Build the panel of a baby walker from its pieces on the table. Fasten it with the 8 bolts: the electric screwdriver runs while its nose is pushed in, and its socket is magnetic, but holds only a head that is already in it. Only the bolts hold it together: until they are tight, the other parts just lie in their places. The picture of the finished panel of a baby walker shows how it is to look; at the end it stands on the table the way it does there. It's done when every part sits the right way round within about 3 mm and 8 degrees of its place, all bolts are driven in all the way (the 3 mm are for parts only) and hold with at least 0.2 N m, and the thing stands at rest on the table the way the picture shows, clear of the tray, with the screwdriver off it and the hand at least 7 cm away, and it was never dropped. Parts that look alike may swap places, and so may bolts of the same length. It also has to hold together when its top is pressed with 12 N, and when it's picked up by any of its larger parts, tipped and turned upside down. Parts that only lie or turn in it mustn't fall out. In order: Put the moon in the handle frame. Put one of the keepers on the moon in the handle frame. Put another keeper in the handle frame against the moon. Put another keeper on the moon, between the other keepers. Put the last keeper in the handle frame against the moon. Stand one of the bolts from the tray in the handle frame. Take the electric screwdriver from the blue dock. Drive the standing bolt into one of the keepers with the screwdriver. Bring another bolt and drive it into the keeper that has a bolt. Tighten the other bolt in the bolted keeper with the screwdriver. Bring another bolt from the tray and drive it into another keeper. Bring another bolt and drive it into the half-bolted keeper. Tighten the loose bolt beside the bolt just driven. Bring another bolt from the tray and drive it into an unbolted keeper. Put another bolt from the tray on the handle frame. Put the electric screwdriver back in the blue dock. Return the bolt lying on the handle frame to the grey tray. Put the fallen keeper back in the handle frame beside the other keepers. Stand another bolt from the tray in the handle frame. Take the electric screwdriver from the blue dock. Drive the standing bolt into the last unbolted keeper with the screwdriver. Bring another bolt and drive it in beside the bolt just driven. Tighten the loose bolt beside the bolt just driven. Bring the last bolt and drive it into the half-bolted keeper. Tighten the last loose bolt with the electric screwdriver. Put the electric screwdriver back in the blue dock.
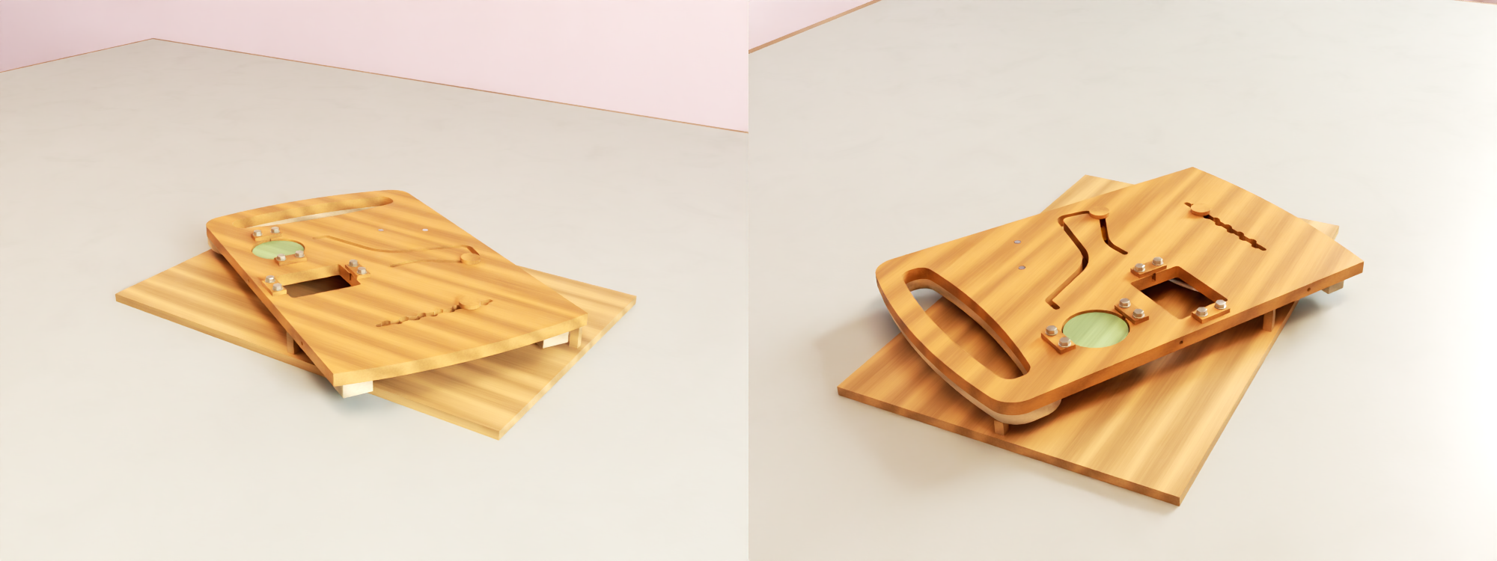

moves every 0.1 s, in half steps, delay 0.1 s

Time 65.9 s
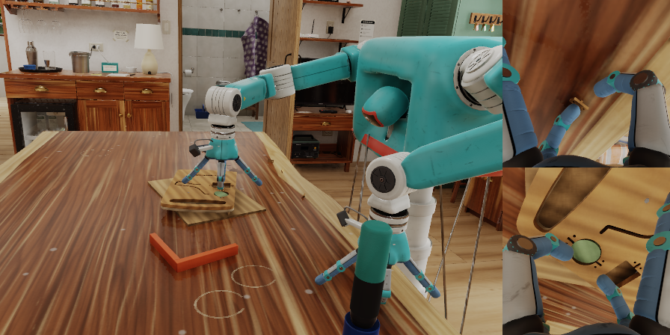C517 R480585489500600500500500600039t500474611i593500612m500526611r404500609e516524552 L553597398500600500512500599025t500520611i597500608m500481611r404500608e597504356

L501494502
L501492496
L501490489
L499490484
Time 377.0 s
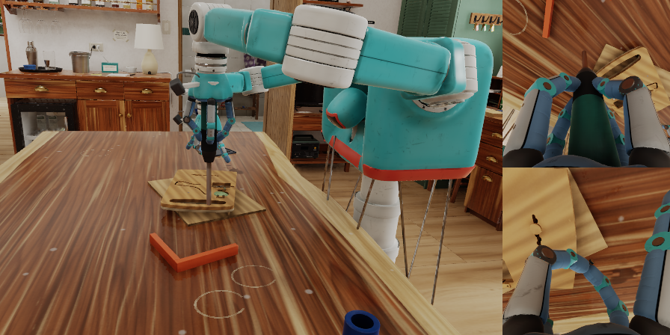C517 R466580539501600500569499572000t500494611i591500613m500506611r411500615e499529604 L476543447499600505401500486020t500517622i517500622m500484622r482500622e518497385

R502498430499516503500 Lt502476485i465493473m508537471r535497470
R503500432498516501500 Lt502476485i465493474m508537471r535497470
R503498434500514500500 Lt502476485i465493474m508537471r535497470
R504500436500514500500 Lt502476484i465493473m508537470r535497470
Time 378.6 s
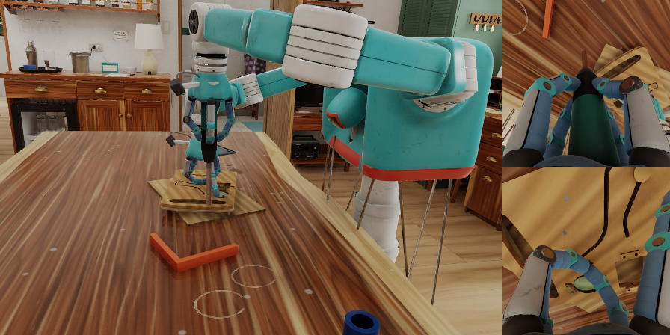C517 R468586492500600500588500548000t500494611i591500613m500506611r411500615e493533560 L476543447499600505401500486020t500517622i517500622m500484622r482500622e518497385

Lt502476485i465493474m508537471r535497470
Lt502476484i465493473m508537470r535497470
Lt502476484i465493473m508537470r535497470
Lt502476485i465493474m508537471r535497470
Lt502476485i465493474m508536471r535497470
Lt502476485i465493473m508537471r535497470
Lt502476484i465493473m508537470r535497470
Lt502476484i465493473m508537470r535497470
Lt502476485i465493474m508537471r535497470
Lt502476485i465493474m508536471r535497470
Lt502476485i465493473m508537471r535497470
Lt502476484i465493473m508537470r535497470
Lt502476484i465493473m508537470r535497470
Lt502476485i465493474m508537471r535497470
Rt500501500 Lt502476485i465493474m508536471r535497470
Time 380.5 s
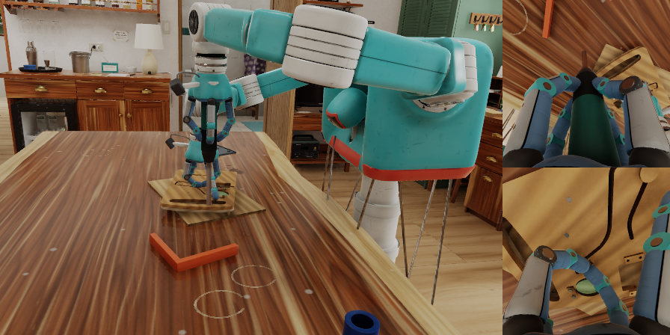C517 R467588492500600500588500548000t500495611i589500614m500506611r411500614e493534559 L476543447499600505401500486020t500517622i517500622m500484622r482500622e518497385

R502504499 Lt502476485i465493474m508536471r535497470
R500502500 Lt502476485i465493473m508537471r535497470
Ri505500496 Lt502476484i465493473m508537470r535497470
Lt502476484i465493473m508537470r535497470
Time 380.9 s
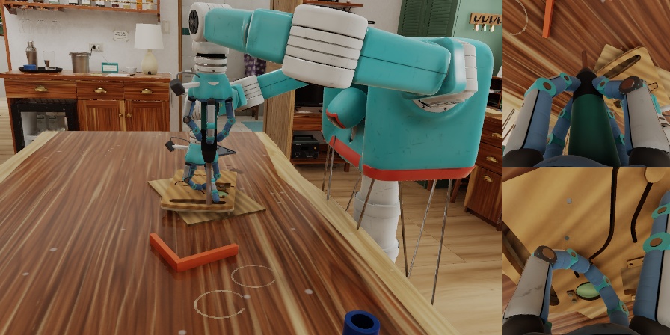C517 R467589492500600500588500548000t500495611i590500614m500506611r408500612e493534559 L476543447499600505401500486020t500517622i517500622m500484622r482500622e518497385

Rr498500498 Lt502476485i465493474m508537471r535497470
Lt502476485i465493474m508536471r535497470
Lt502476485i465493473m508537471r535497470
Lt502476484i465493473m508537470r535497470
Lt502476484i465493473m508537470r535497470
Lt502476485i465493474m508537471r535497470
Lt502476485i465493474m508536471r535497470
Rm500499500r497500498 Lt502476485i465493473m508537471r535497470
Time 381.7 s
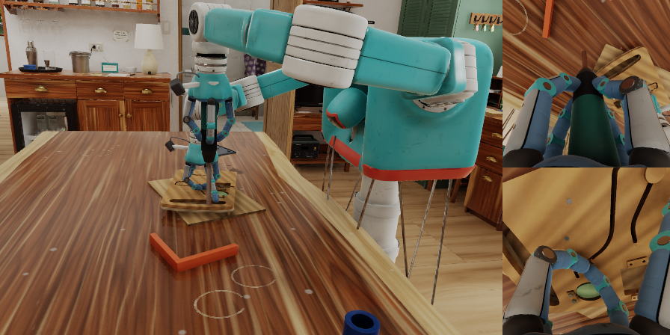C517 R467589492500600500588500548000t500495611i594500610m500506611r409500613e493534559 L476543447499600505401500486020t500517622i517500622m500484622r482500622e518497385

Rm500499500r499500499 Lt502476484i465493473m508537470r535497470
Rt500499500m500501500r501500500 Lt502476484i465493473m508537470r535497470
Rt500497500m500503500r501500501 Lt502476485i465493474m508537471r535497470
Rr502500502 Lt502476485i465493474m508536471r535497470
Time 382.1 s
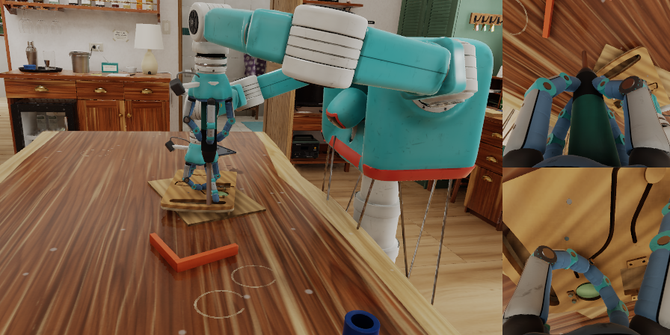C517 R467589492500600500588500548000t500494611i594500610m500506611r410500613e493534559 L476543447499600505401500486020t500517622i517500622m500484622r482500622e518497385

Ri501500499m500502500r498500499 Lt502476485i465493473m508537471r535497470
Rt500499500r496500497 Lt502476484i465493473m508537470r535497470
Ri502500498r495500496 Lt502476484i465493473m508537470r535497470
Lt502476485i465493474m508537471r535497471
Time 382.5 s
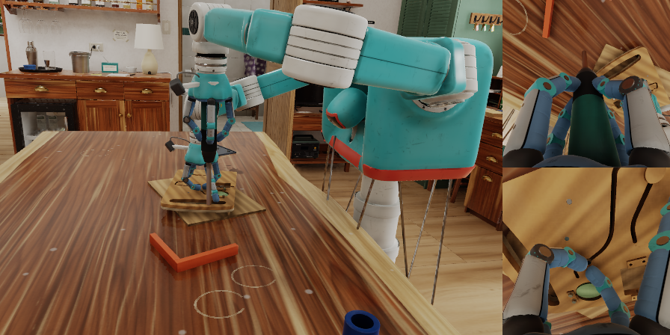C517 R467589492500600500588500548003t500492611i594500611m500509611r407500612e493534559 L476543447499600505401500486020t500517622i517500622m500484622r482500622e518497385

Lt502476485i465493474m508536471r535497470
Ri503500497r499500499 Lt502476485i465493473m508537471r535497470
Rr499500499 Lt502476484i465493473m508537470r535497470
Lt502476484i465493473m508537470r535497470
Ri503500497r498500498 Lt502476485i465493474m508537471r535497471
Lt502476485i465493474m508536471r535497470
Lt502476485i465493473m508537471r535497470
Lt502476484i465493473m508537470r535497470
Lt502476484i465493473m508537470r535497470
Lt502476485i465493474m508537471r535497471
Lt502476485i465493474m508536471r535497470
Lt502476485i465493473m508537471r535497470
Lt502476485i465493473m508537470r535497470
Lt502476484i465493473m508537470r535497470
Lt502476485i465493474m508537471r535497471
Lt502476485i465493474m508537471r535497471
Lt502476485i465493473m508537471r535497470
Lt502476485i465493473m508537471r535497470
Lt502476484i465493473m508537470r535497470
Lt502476484i465493473m508537470r535497470
Lt502476485i465493474m508537471r535497471
Lt502476485i465493474m508537471r535497471
Lt502476485i465493473m508537471r535497470
Lt502476485i465493473m508537471r535497470
Lt502476484i465493473m508537470r535497470
Lt502476484i465493473m508537470r535497470
Lt502476485i465493474m508537471r535497471
Lt502476485i465493474m508537471r535497471
Lt502476485i465493473m508537471r535497470
Lt502476485i465493473m508537471r535497470
Lt502476484i465493473m508537470r535497470
Lt502476484i465493473m508537470r535497470
Lt502476485i465493474m508537471r535497471
Lt502476485i465493474m508537471r535497471
Lt502476485i465493473m508537471r535497470
Lt502476485i465493473m508537471r535497471
R501488504t500498500m500502500 L499494511t502476484i465493473m508537470r535497470
R501472510 L497496530t502476484i465493473m508537470r535497470
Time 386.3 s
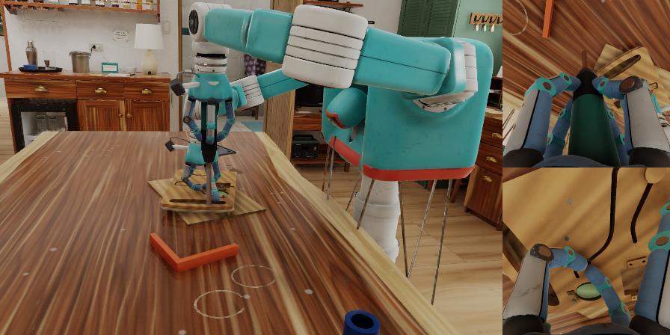C517 R467589492500600500588500548003t500492611i594500610m500509611r405500610e493534559 L476543447499600505401500486020t500517622i517500622m500484622r482500622e518497385

R501462534 L493496555t502476485i465493474m508537471r535497471
R500466565 L490494577t502477485i465493474m508537471r535497471
R498474591 L488492590t502476485i465493473m508537471r535497470
R497480598 L486492593t502476485i465493473m508537470r535497470
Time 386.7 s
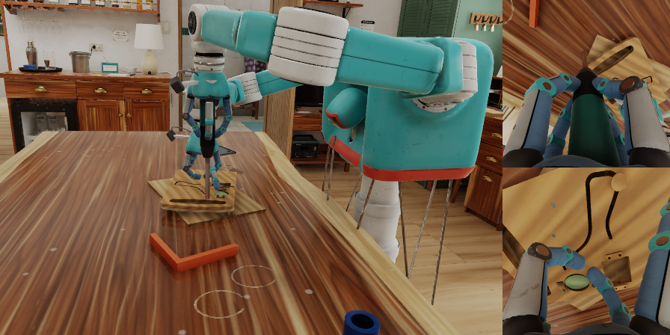C517 R467583499500600500588500548007t500490611i594500610m500510611r405500610e492532567 L474543458500600505401500486020t500517622i517500622m500484622r482500622e512497394

R497486598 L486496593t502476484i465493473m508537470r535497470
R498494597500502500500 L488500592t502476485i465493474m508537471r535497471
R498498597 L491504587t502476485i465493474m508537471r535497471
R498496597499500498500 L492508577t502476485i465493473m508537471r535497470
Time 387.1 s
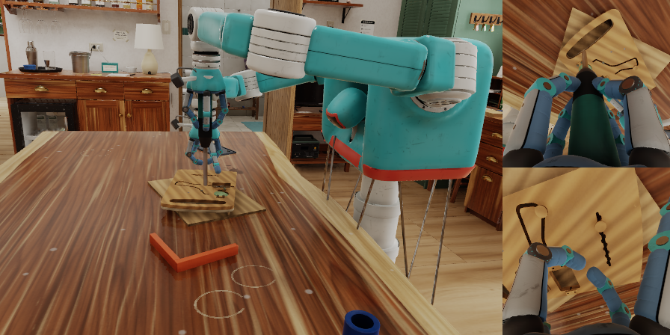C517 R466580521500600500588500547007t500490611i594500610m500510611r405500610e494531588 L471543478500600505401500486020t500517622i517500622m500484622r482500622e505497412

R500494597 L494506559t502476485i464493473m508537471r535497471
R501494599 L497502537t502476485i465493473m508537470r535497470
R502496601 L500498519t502476484i465493473m508537470r535497470
R501498599e545492572 L501496508t502476485i465493474m508537471r535497471
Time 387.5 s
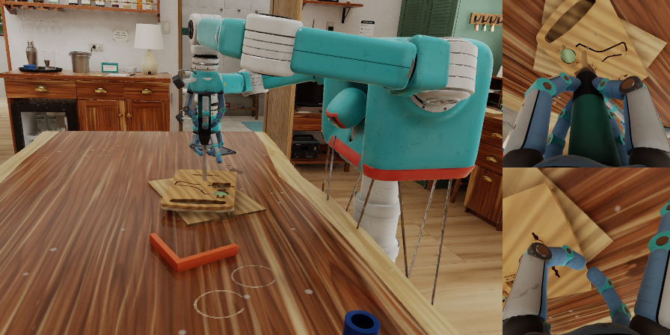C517 R465580543500600499588500547007t500490611i594500610m500510611r405500610e500529606 L469545491500600505401500486020t500517622i517500622m500484622r482500622e503497425

R499500599 Lt502476485i465493474m508537471r535497471
R497500600500502500500 L502496499t502476484i465493473m508537470r535497470
R497500600 Lt502476485i465493473m508537470r535497470
R499500599499500498500 Lt502476485i465493474m508537471r535497471
